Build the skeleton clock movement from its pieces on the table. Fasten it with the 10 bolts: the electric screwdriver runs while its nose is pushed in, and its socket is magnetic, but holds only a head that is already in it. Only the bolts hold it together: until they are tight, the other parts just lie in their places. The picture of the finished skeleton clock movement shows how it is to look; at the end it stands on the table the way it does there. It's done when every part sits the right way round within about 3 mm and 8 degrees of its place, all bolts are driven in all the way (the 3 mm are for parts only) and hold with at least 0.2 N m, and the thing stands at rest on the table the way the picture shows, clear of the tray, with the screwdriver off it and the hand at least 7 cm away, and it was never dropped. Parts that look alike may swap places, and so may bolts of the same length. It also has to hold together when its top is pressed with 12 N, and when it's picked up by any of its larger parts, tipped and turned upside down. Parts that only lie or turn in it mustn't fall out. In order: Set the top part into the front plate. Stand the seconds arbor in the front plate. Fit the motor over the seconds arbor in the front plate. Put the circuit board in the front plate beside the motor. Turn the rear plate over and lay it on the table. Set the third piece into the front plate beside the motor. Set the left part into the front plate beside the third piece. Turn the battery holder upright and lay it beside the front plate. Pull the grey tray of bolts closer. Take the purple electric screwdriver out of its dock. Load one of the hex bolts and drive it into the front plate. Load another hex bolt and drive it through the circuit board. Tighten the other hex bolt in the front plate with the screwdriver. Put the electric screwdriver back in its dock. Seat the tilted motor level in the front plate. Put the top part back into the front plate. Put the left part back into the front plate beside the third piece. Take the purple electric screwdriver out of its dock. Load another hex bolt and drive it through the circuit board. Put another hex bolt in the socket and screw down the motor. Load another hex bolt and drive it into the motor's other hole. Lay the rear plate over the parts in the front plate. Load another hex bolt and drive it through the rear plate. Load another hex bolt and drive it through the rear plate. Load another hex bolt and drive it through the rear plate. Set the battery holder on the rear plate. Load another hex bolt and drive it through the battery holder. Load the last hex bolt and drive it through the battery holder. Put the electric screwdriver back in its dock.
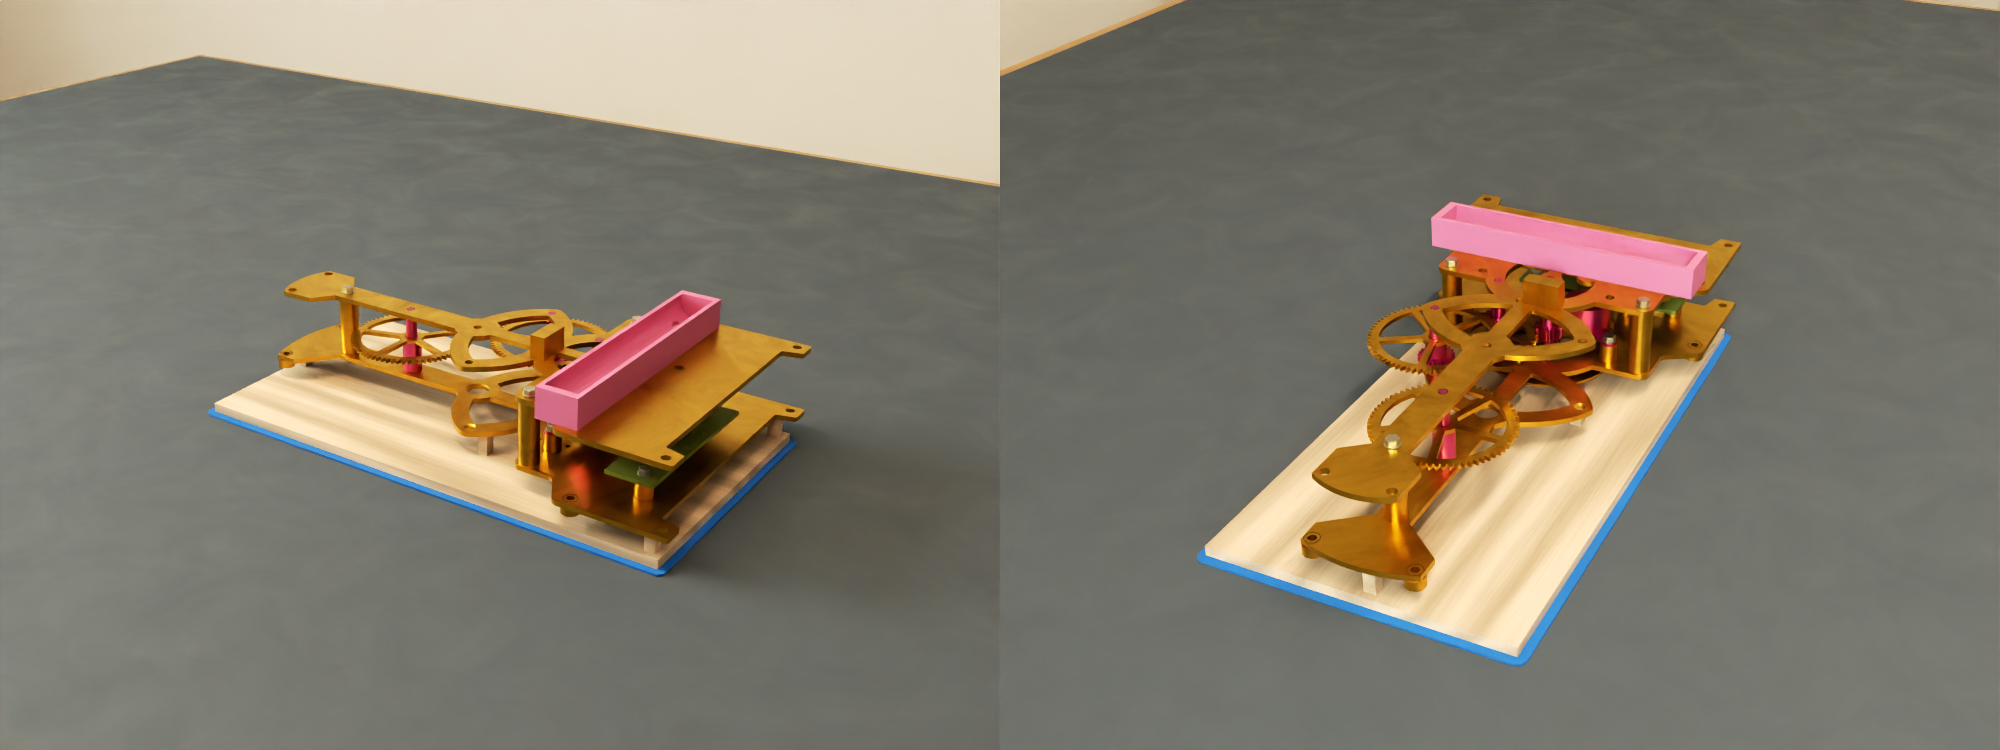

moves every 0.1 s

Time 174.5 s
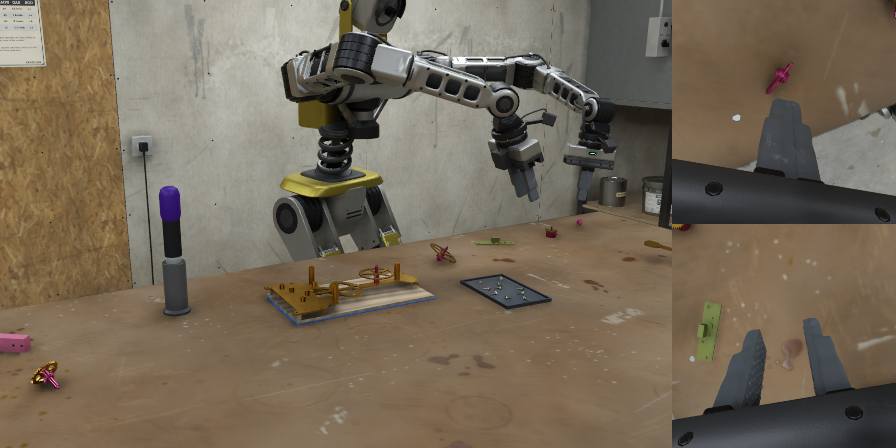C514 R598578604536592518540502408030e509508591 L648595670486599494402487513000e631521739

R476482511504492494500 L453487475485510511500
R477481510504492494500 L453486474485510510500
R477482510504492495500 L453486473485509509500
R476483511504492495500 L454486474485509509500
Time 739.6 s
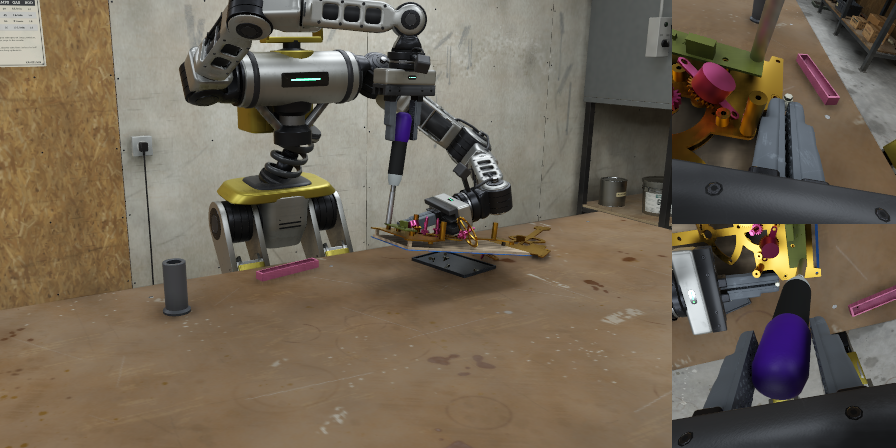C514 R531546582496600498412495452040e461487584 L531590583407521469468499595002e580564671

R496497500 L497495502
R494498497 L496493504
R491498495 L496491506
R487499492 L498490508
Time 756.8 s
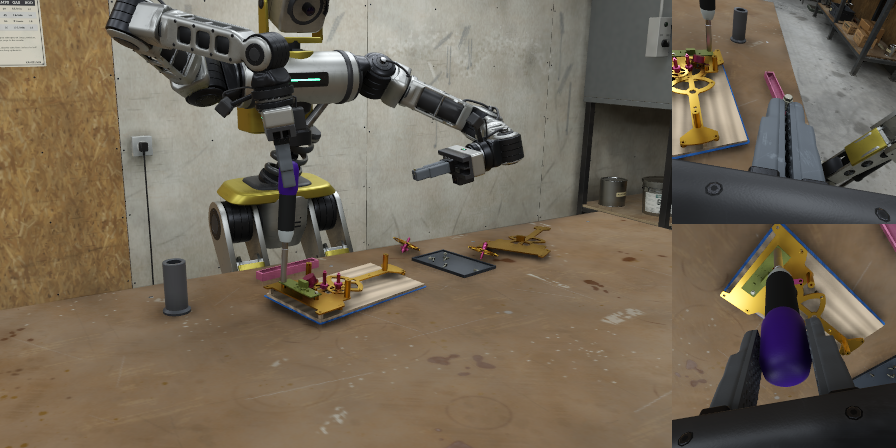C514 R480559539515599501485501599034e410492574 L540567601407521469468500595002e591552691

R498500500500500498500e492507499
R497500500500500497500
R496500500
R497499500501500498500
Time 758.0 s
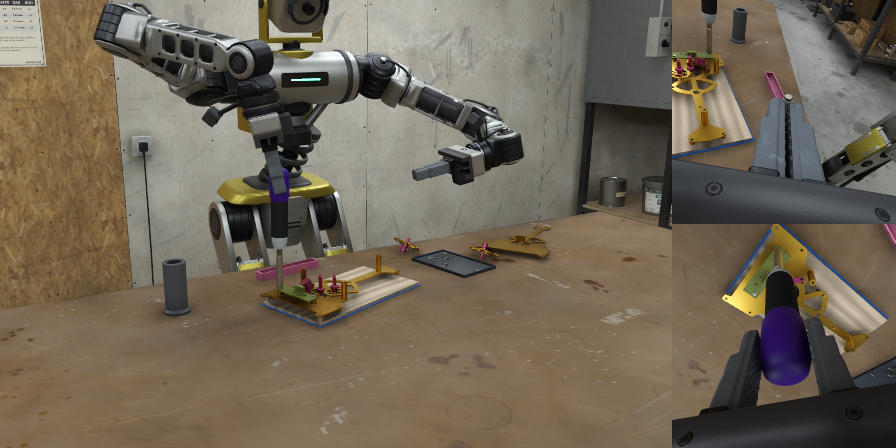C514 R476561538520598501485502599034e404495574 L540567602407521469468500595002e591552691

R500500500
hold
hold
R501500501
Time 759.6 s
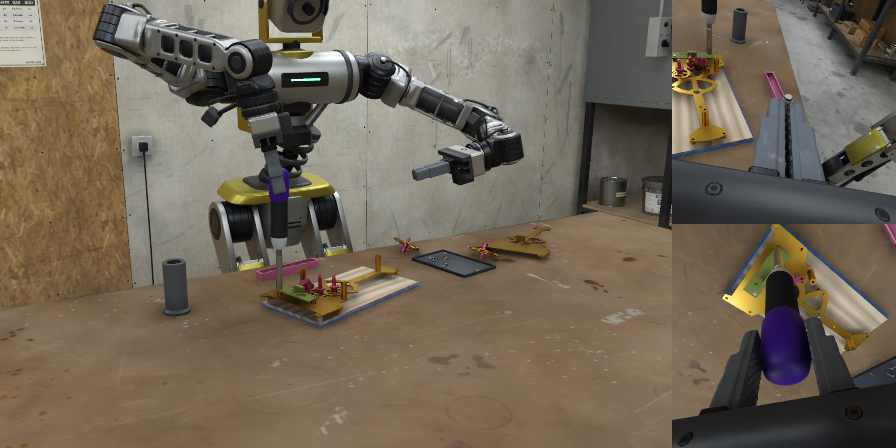C514 R476561538520598501485502599034e404496574 L540567602407521469468500595002e591552691

hold
hold
R501501500
R501500500
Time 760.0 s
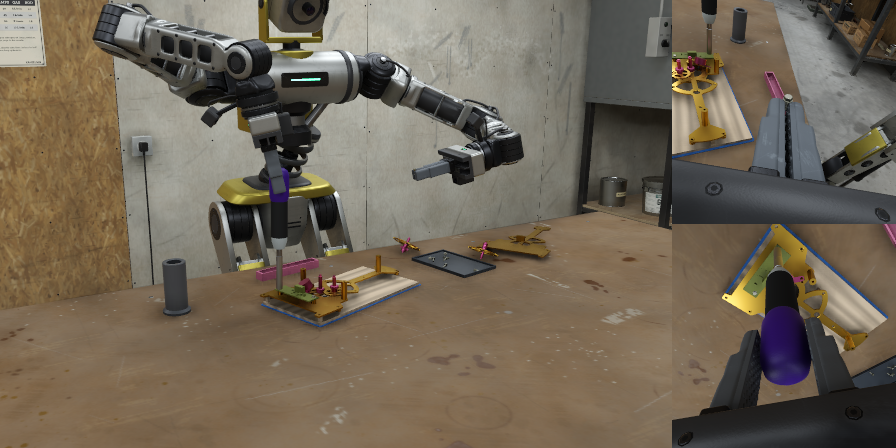C514 R476561538520598501485502599034e404496574 L540567602407521469468500595002e591552691

R500500500
hold
R500501500
hold
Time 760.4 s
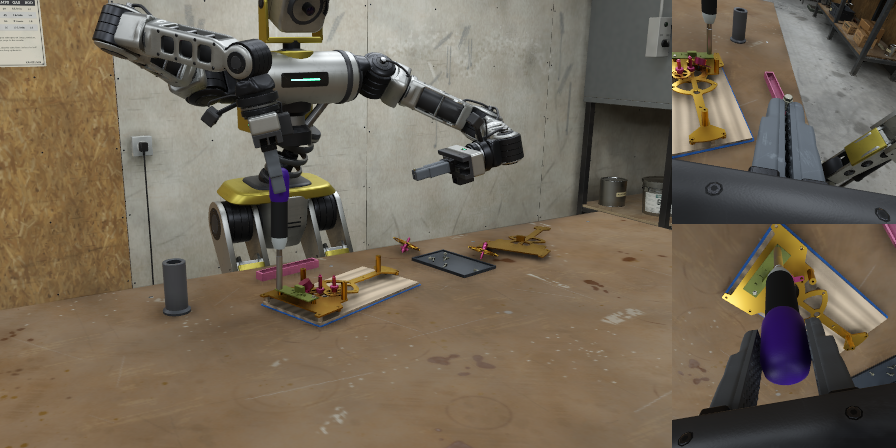C514 R476561538520598501485502599034e403496574 L540567602407521469468500595002e591552691

hold
R500501500
hold
hold
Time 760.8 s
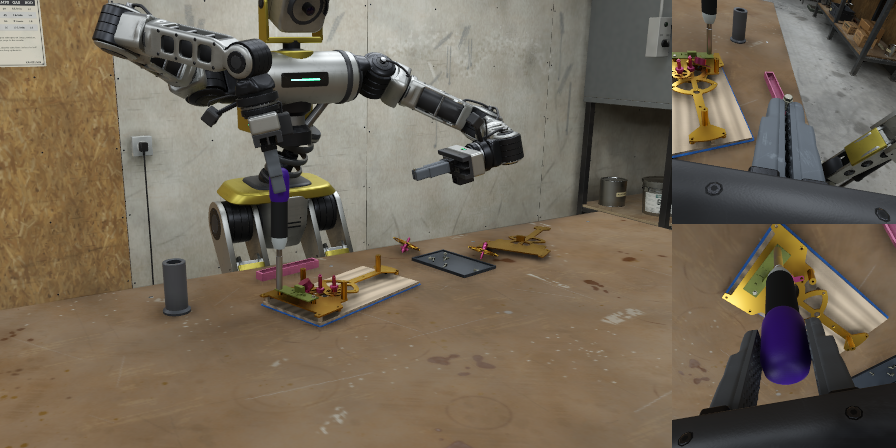C514 R476561538520598501485502599033e403496574 L540567602407521469468500595002e591552691

hold
hold
hold
hold
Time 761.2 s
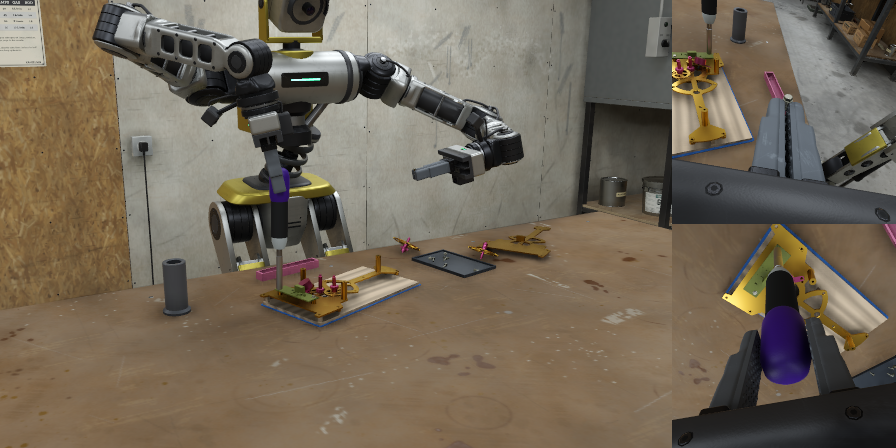C514 R476561538520598501485502599034e403495574 L540567602407521469468500595002e591552691

hold
hold
hold
hold
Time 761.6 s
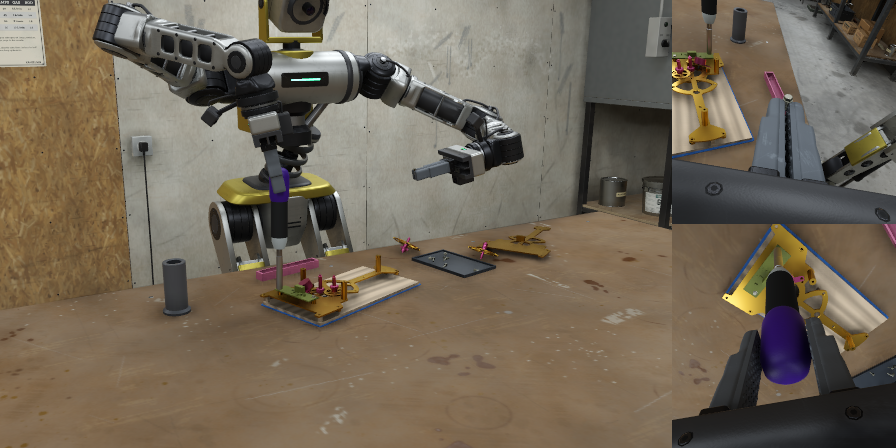C514 R476561538520598501485502599034e403495574 L540567602407521469468500595002e591552691

hold
hold
hold
hold
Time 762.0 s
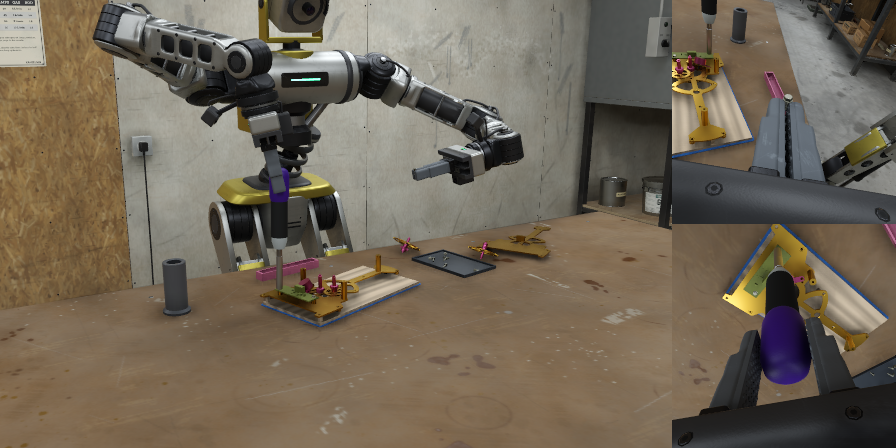C514 R476561538520598501485502599034e403495574 L540567602407521469468500595002e591552691

hold
hold
hold
R501501500
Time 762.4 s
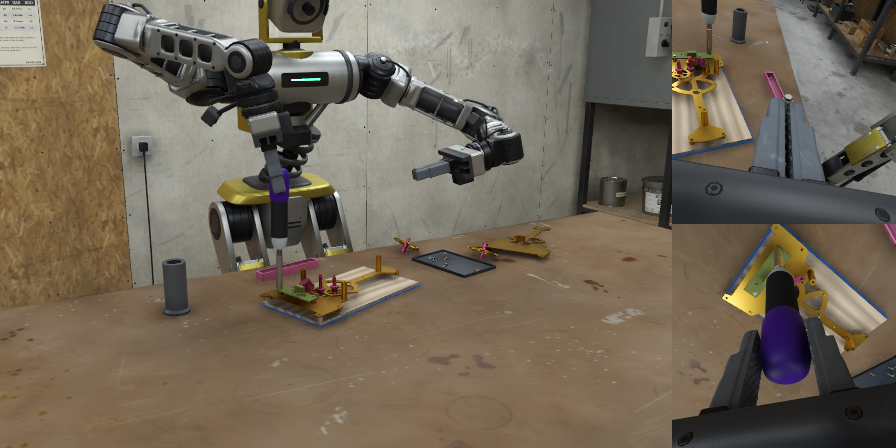C514 R476561538520598501485502599034e403495574 L540567602407521469468500595002e591552691

hold
hold
hold
hold
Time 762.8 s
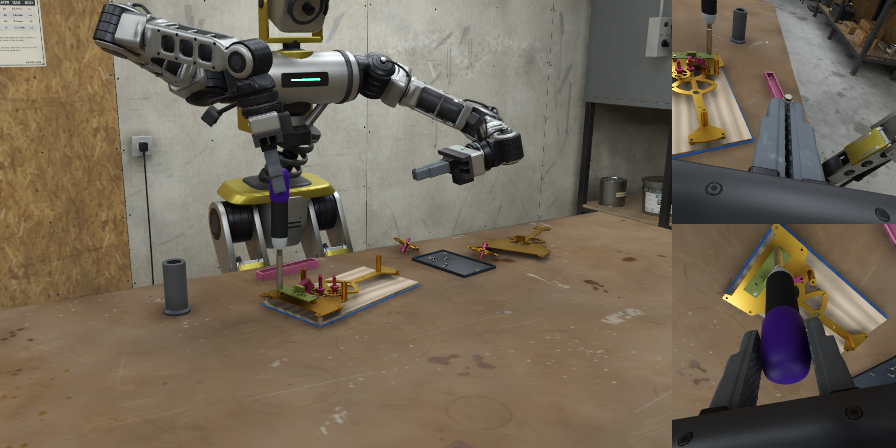C514 R476561538520598501484502599034e404496574 L540567602407521469468500595002e591552691

hold
hold
hold
hold
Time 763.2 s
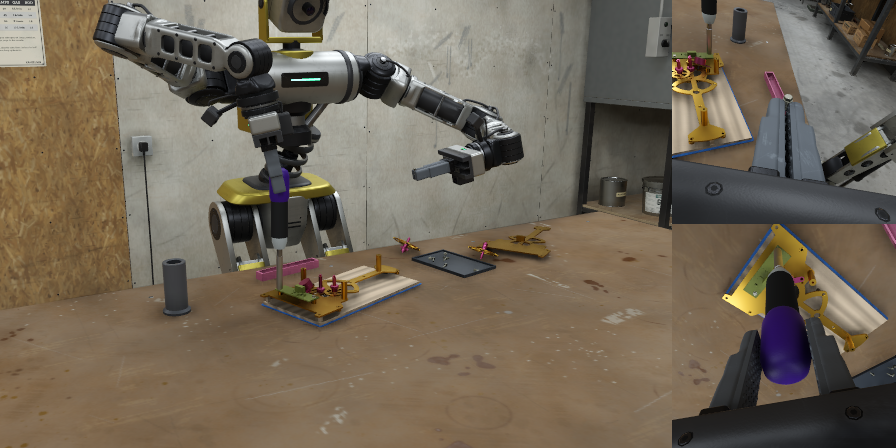C514 R476561538520598501485502599034e404495574 L540567602407521469468500595002e591552691

hold
hold
hold
hold
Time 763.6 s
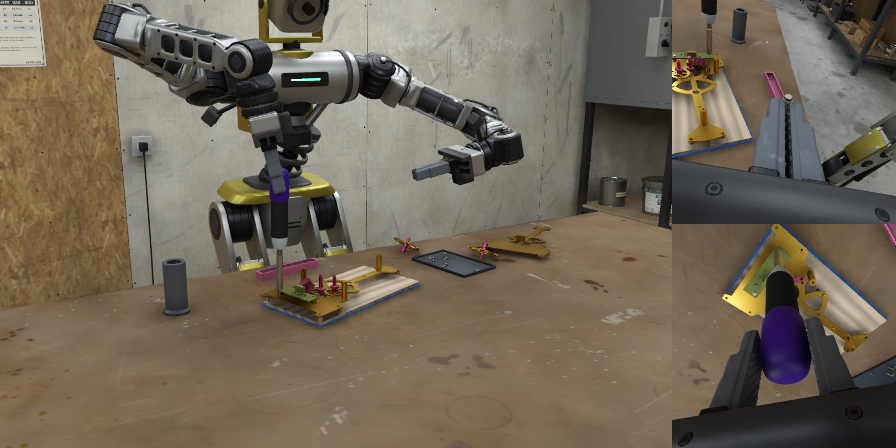C514 R476561538520598501485502599034e404496574 L540567602407521469468500595002e591552691

hold
hold
hold
hold
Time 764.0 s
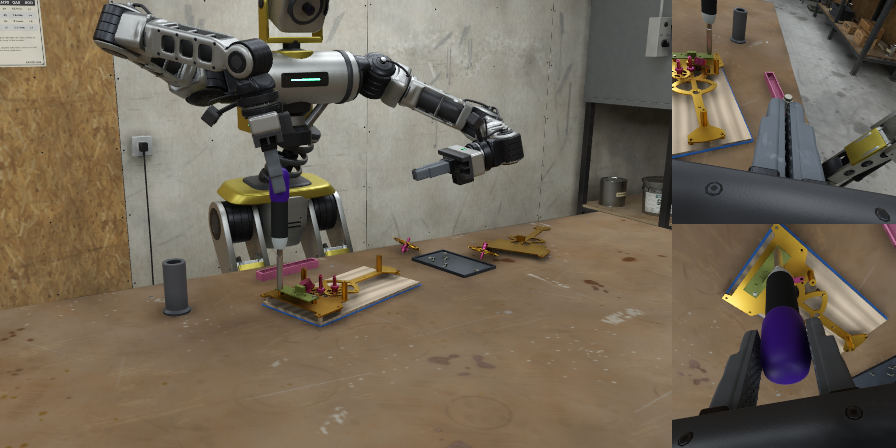C514 R476561538520598501485502599034e404495574 L540567602407521469468500595002e591552691

hold
hold
hold
hold
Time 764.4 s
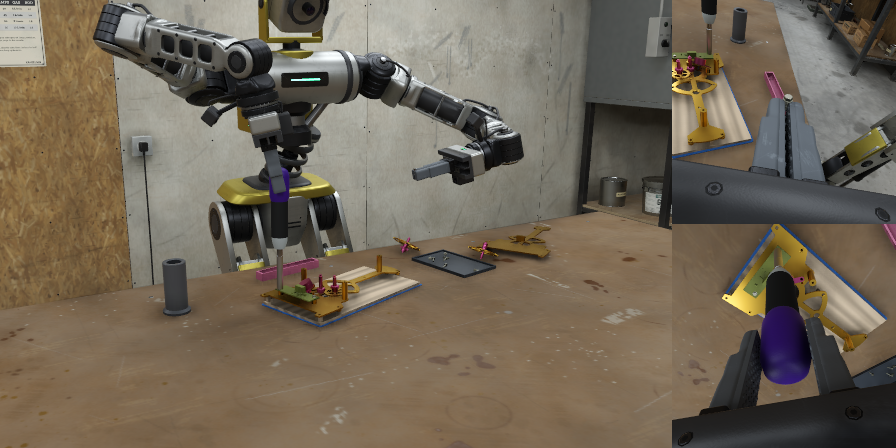C514 R476561538520598501485502599034e404496574 L540567602407521469468500595002e591552691

hold
hold
hold
hold
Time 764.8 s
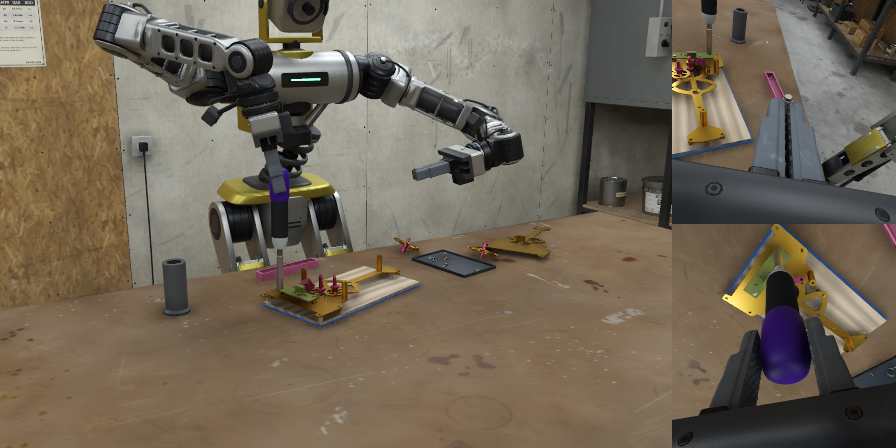C514 R476561538520598501485502599034e404495574 L540567602407521469468500595002e591552691

hold
hold
hold
hold
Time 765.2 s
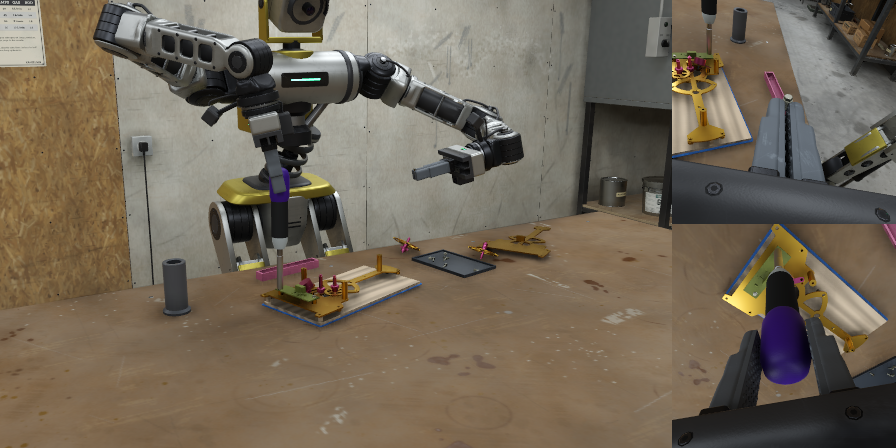C514 R476561538520598501485502599034e404495574 L540567602407521469468500595002e591552691

hold
hold
hold
hold
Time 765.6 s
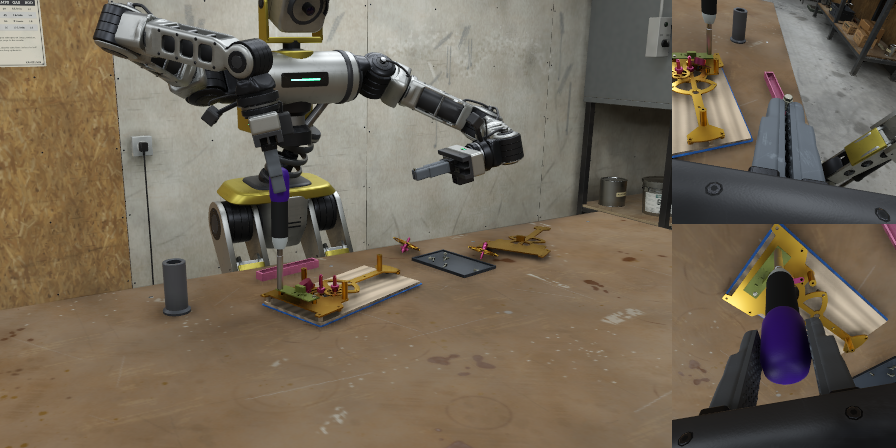C514 R476561538520598501485502599034e404495574 L540567602407521469468500595002e591552691

hold
hold
hold
hold
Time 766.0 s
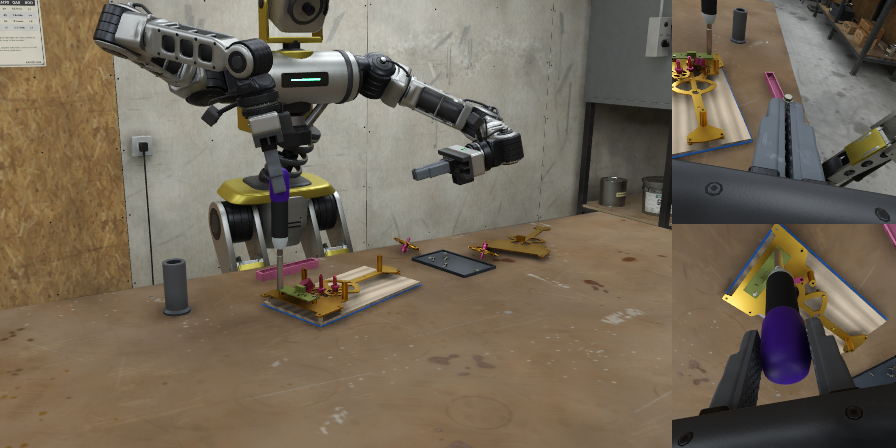C514 R476561538520598501485502599034e404495574 L540567602407521469468500595002e591552691

hold
hold
R500502500
hold
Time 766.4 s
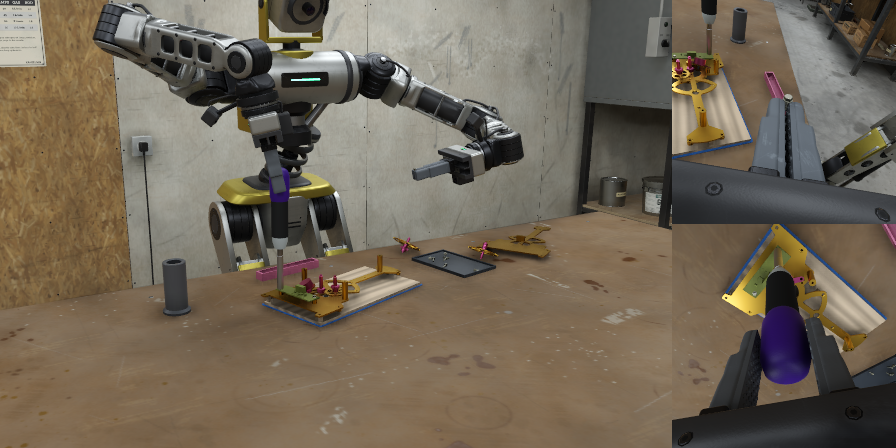C514 R476561538520598501485502599034e403496574 L540567602407521469468500595002e591552691

hold
R501501500
hold
R500501500
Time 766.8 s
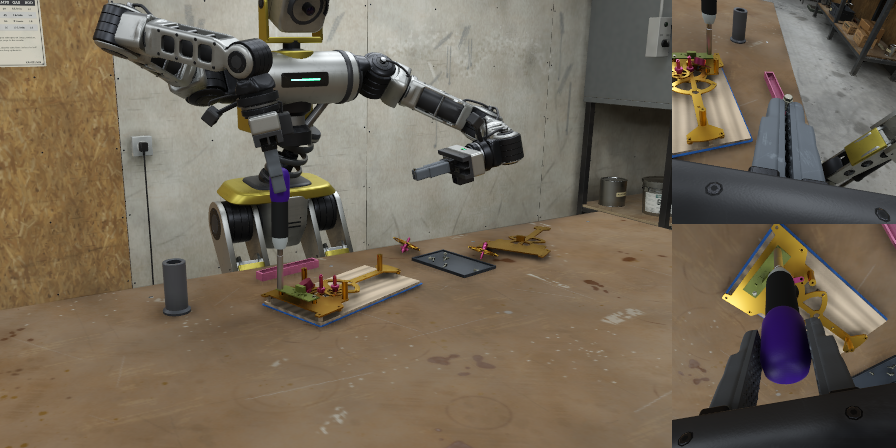C514 R476561539520598501485502599033e404495574 L540567602407521469468500595002e591552691

hold
hold
hold
hold
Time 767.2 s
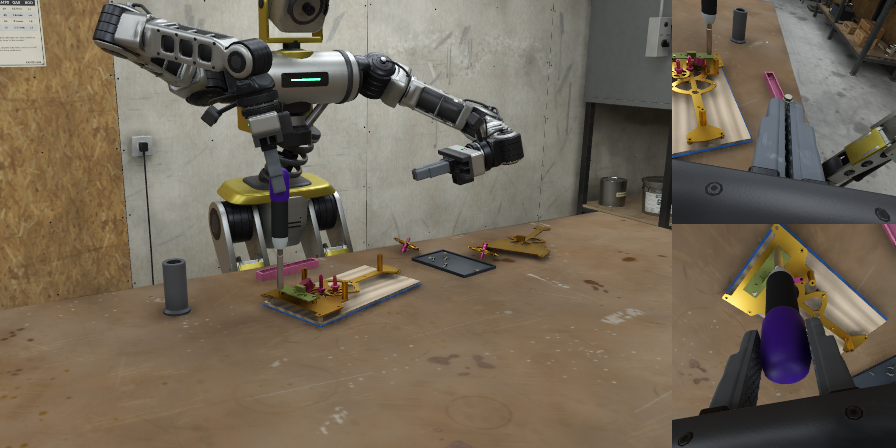C514 R476561538520598501485502599034e403495574 L540567602407521469468500595002e591552691

hold
hold
hold
hold
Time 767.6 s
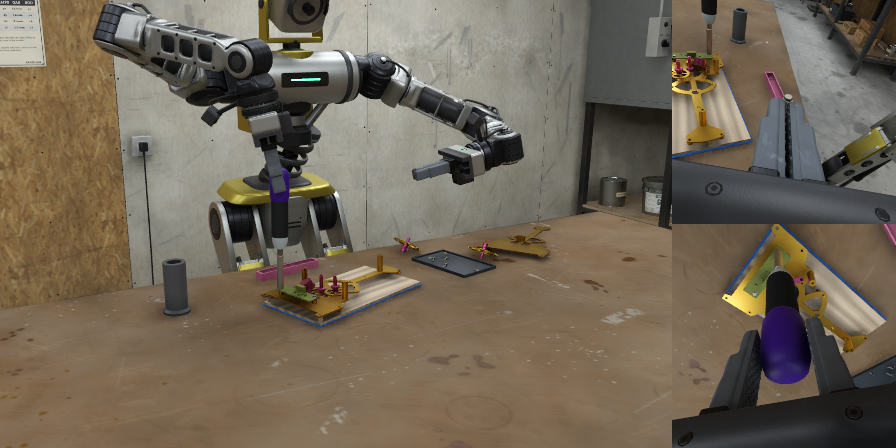C514 R476561538520598501485502599034e403495574 L540567602407521469468500595002e591552691

hold
hold
hold
hold
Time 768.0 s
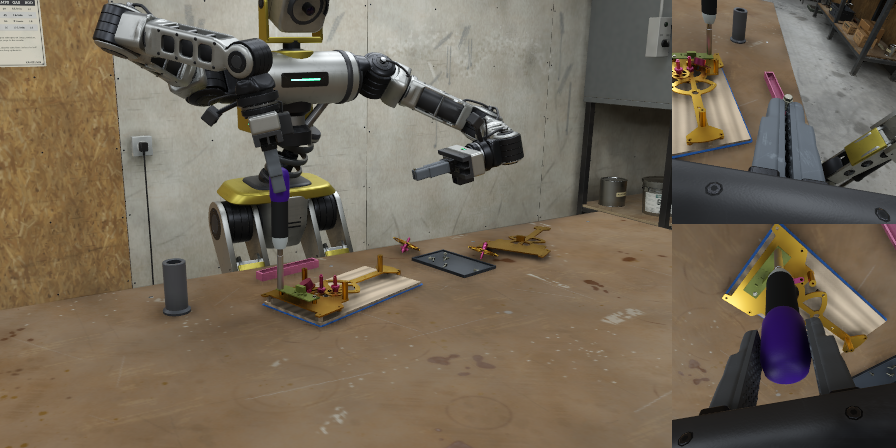C514 R476561538520598501485502599034e404495574 L540567602407521469468500595002e591552691

hold
hold
hold
hold
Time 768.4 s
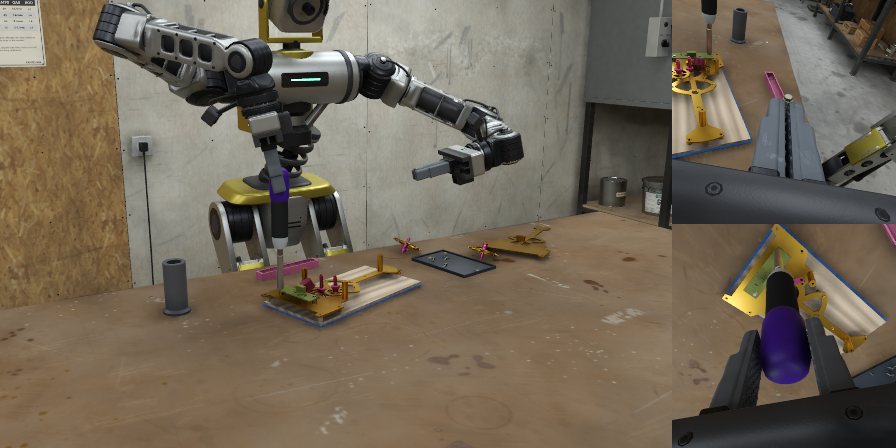C514 R476561538520598501485502599034e404495574 L540567602407521469468500595002e591552691

hold
hold
hold
hold
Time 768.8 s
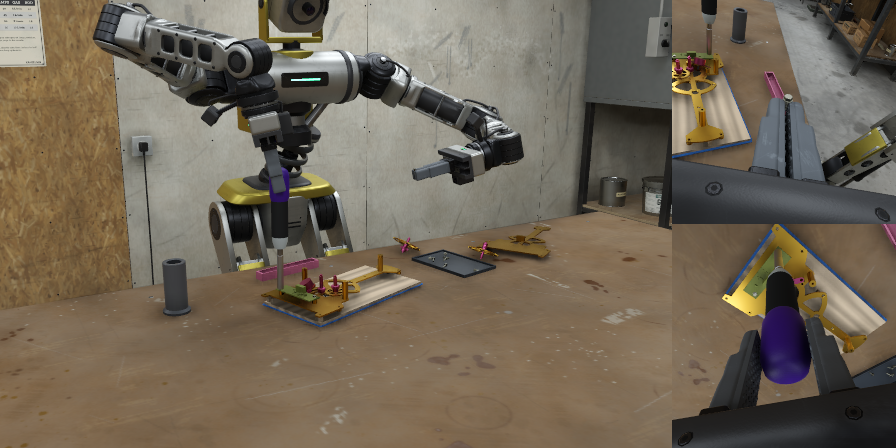C514 R476561538520598501485502599034e404495574 L540567602407521469468500595002e591552691

hold
hold
hold
hold
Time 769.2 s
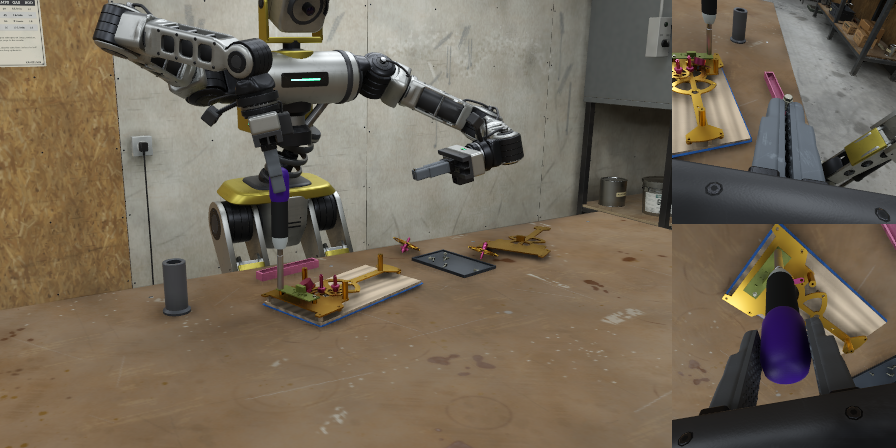C514 R476561538520598501485502599034e404496574 L540567602407521469468500595002e591552691

hold
hold
hold
hold
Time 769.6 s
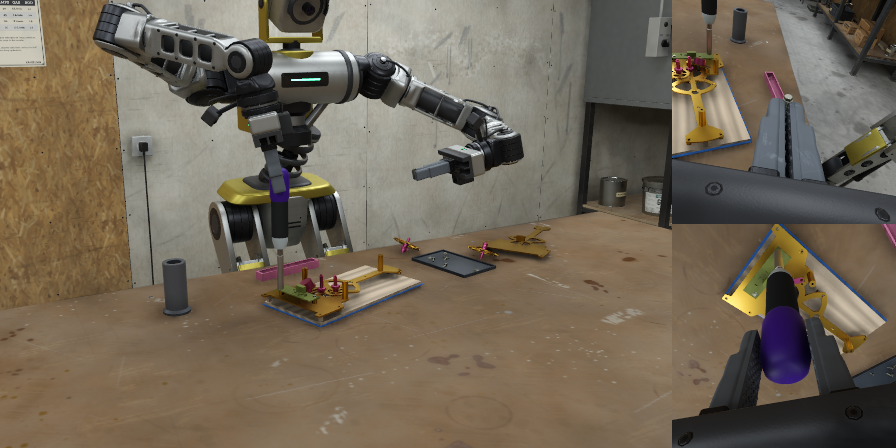C514 R476561538520598501485502599034e404495574 L540567602407521469468500595002e591552691

hold
R501502500
hold
hold
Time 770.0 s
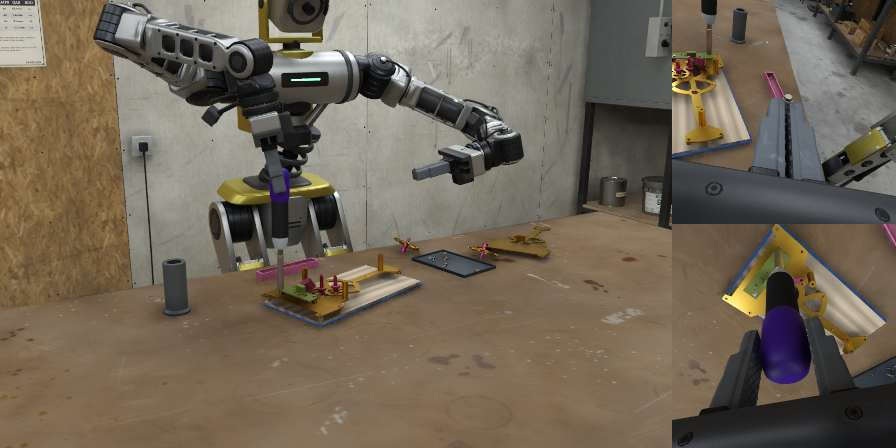C514 R476561539520598501485502599034e404495574 L540567602407521469468500595002e591552691

R500501500
hold
hold
hold
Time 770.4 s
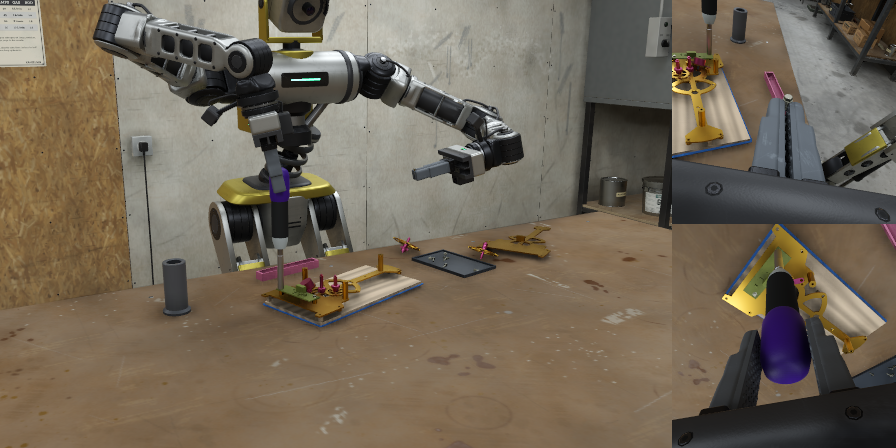C514 R476561539520598501485502599034e404495574 L540567602407521469468500595002e591552691

hold
hold
hold
hold
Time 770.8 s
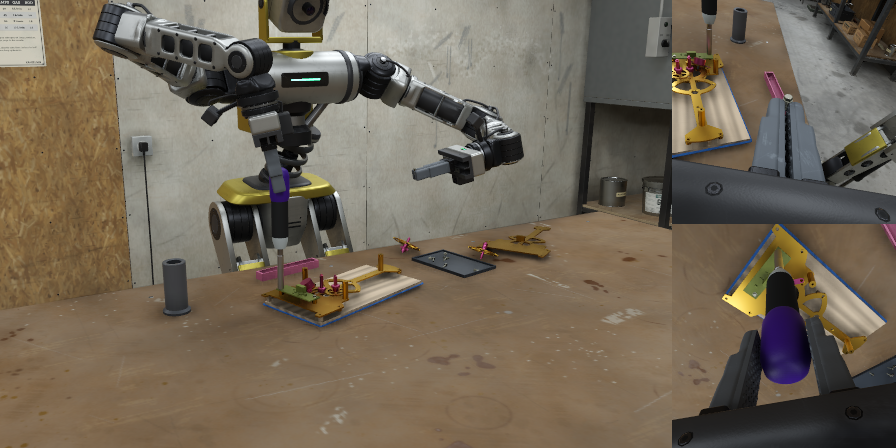C514 R476561539520598501485502599034e404495574 L540567602407521469468500595002e591552691

hold
hold
hold
hold
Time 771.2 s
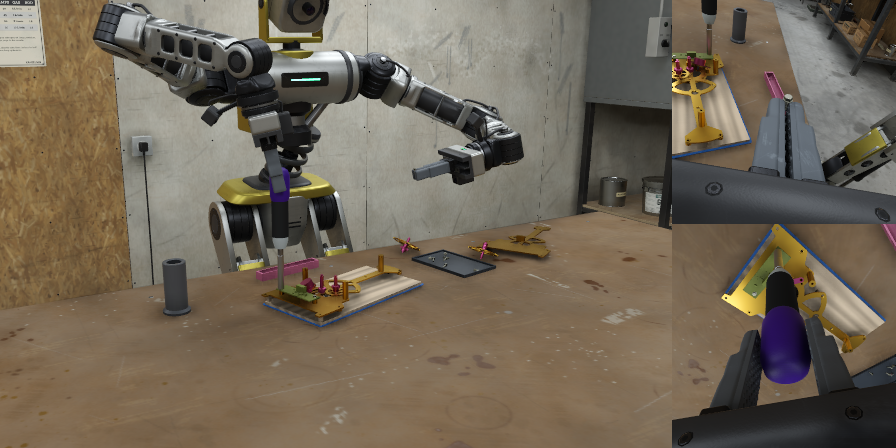C514 R476561538520598501485502599034e404496574 L540567602407521469468500595002e591552691

hold
hold
hold
hold
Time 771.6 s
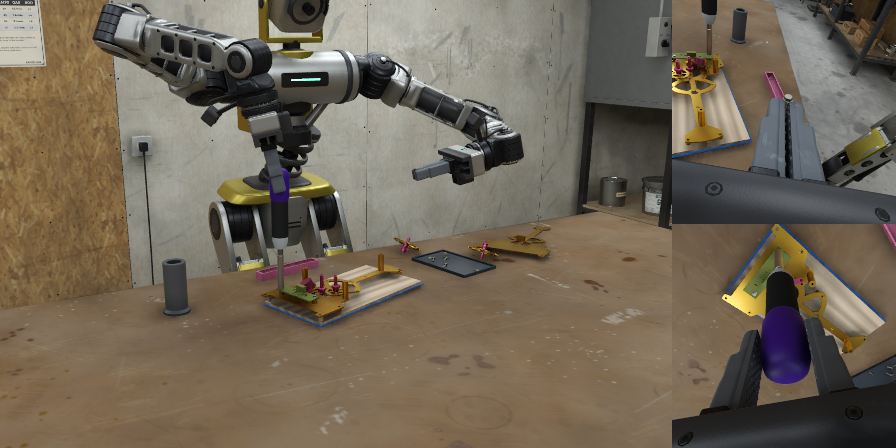C514 R476561539520598501485502599034e403495574 L540567602407521469468500595002e591552691

hold
hold
hold
hold
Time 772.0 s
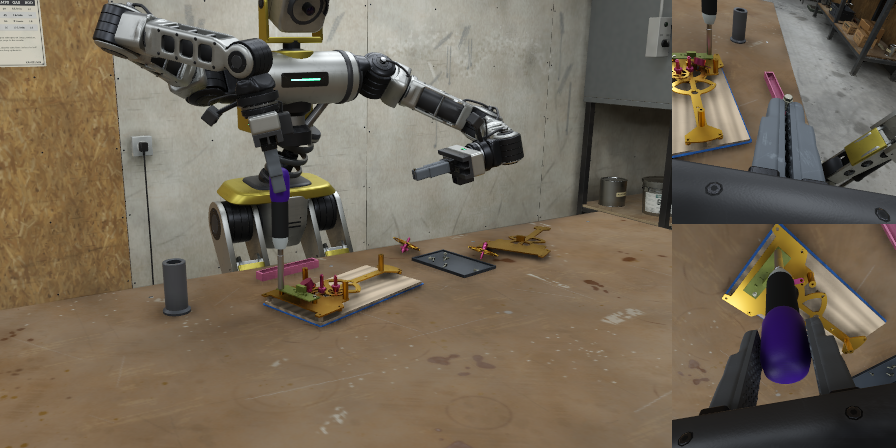C514 R476561539520598501485502599034e404495574 L540567602407521469468500595002e591552691

hold
hold
hold
hold
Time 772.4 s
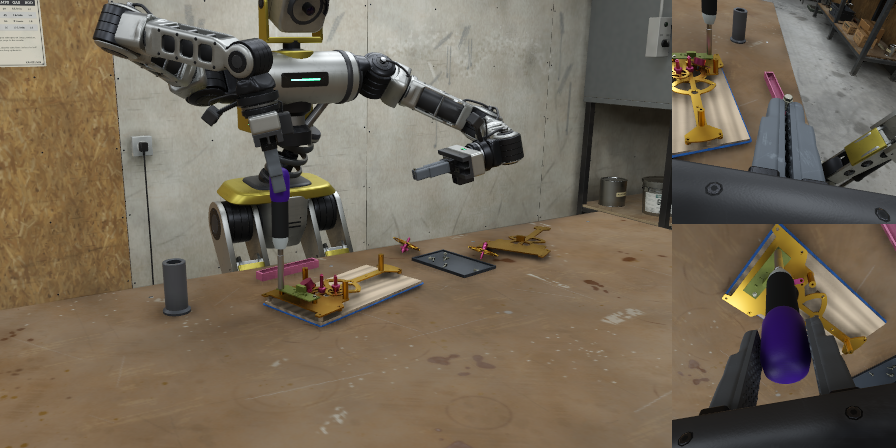C514 R476561539520598501485502599034e404495574 L540567602407521469468500595002e591552691

hold
hold
hold
hold
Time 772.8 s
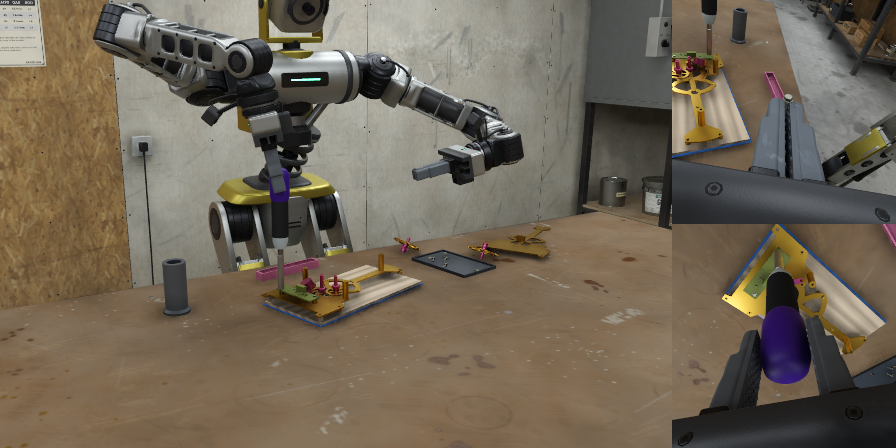C514 R476561539520598501485502599034e404495574 L540567602407521469468500595002e591552691

hold
hold
hold
hold
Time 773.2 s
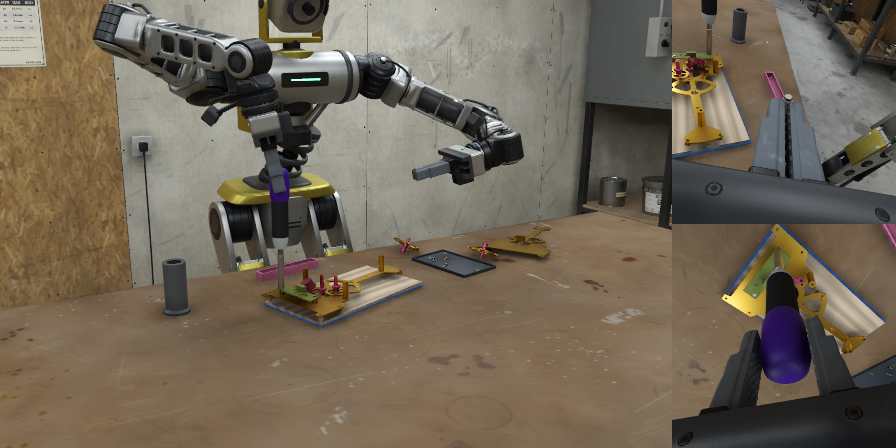C514 R476561539520598501485502599034e403496574 L540567602407521469468500595002e591552691

hold
hold
hold
hold
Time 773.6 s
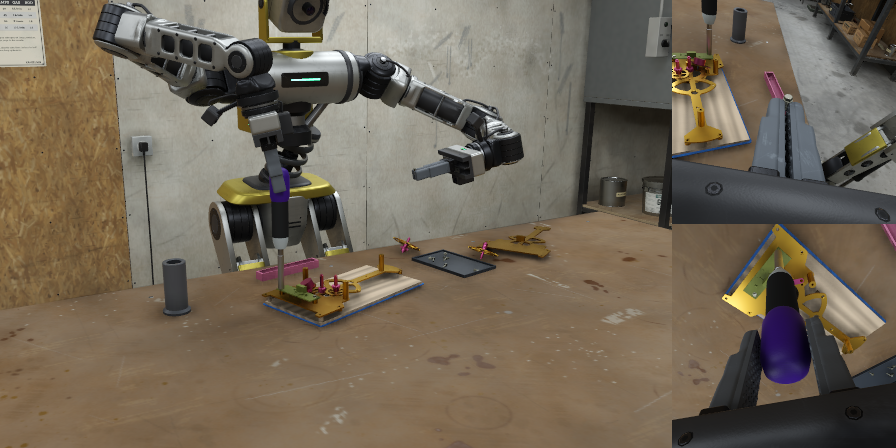C514 R476561539520598501485502599034e404495574 L540567602407521469468500595002e591552691

hold
hold
hold
hold
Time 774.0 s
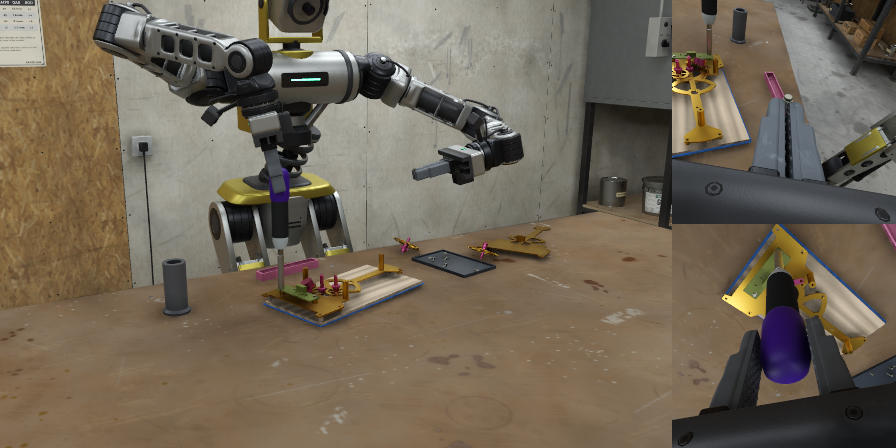C514 R476561539520598501485502599034e404495574 L540567602407521469468500595002e591552691

hold
hold
hold
hold
